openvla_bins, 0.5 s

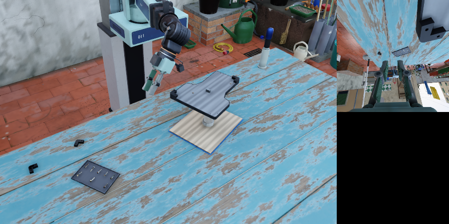R -72 -88 1119, -47 86 22, 58 49 -65, 24. Base. Camera 878, 0 -76 -65

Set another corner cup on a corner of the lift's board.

45 181 144 152 198 128 69 128 128 128
